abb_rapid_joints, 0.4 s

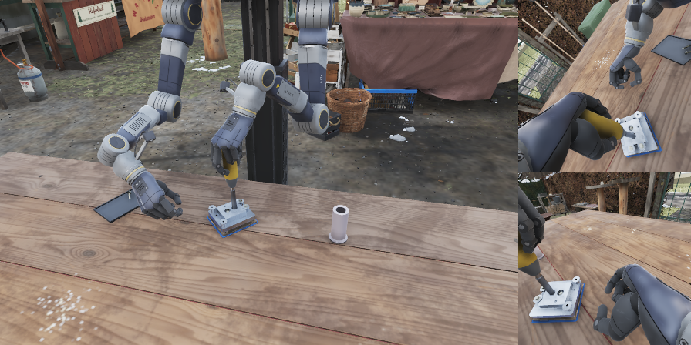R joints 16 31 -21 57 63 -72 -25, 538 -64 69, -33 58 -75, 87 50 0, 11, tips 17 28 106, 18 65 108, 6 44 74, -10 40 66, -21 39 59. L joints 3 23 -25 106 12 -92 -4, 471 58 178, -3 5 -100, -87 50 5, 28, tips 16 -24 125, 24 -67 125, 6 -66 125, -11 -43 56, -22 -42 51. Torso joints 621. Base. Camera 1216 359 662, -81 -24 -54, -26 96 -4
T_ROB_R: MoveAbsJ [16.4,31.1,-20.5,56.8,63.1,-72.3,-25.4], vmax, fine, tool0;
T_ROB_R: g_MoveTo 11.3;
T_ROB_R: Set_thumb [17.2,28.2,106.3];
T_ROB_R: Set_index [17.6,65.4,107.7];
T_ROB_R: Set_middle [6.2,43.6,74.4];
T_ROB_R: Set_ring [-9.6,40.0,65.7];
T_ROB_R: Set_little [-21.0,39.2,59.4];
T_ROB_L: MoveAbsJ [3.4,22.9,-24.7,106.0,12.3,-92.3,-3.9], vmax, fine, tool0;
T_ROB_L: g_MoveTo 27.6;
T_ROB_L: Set_thumb [16.5,-24.2,124.5];
T_ROB_L: Set_index [23.8,-67.2,124.9];
T_ROB_L: Set_middle [6.5,-66.5,125.0];
T_ROB_L: Set_ring [-10.6,-42.6,55.9];
T_ROB_L: Set_little [-21.7,-41.6,50.6];
Set_torso [620.6];
Set_base [0.0,0.0,0.0];

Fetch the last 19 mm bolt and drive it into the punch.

T_ROB_R: MoveAbsJ [16.4,31.2,-20.5,56.7,63.2,-72.3,-25.4], vmax, fine, tool0;
T_ROB_R: Set_thumb [17.1,28.8,106.4];
T_ROB_R: Set_index [17.6,65.4,107.6];
T_ROB_R: Set_middle [6.2,43.7,74.4];
T_ROB_R: Set_ring [-9.7,40.0,65.8];
T_ROB_R: Set_little [-21.6,39.2,59.5];
T_ROB_L: MoveAbsJ [3.5,22.4,-24.7,105.8,12.3,-91.7,-4.2], vmax, fine, tool0;
T_ROB_L: g_MoveTo 12.8;
T_ROB_L: Set_thumb [18.0,-54.2,114.5];
T_ROB_L: Set_index [22.0,-51.7,120.0];
T_ROB_L: Set_middle [6.1,-54.3,120.2];
T_ROB_L: Set_ring [-10.7,-42.8,55.6];
T_ROB_L: Set_little [-20.9,-40.7,51.3];
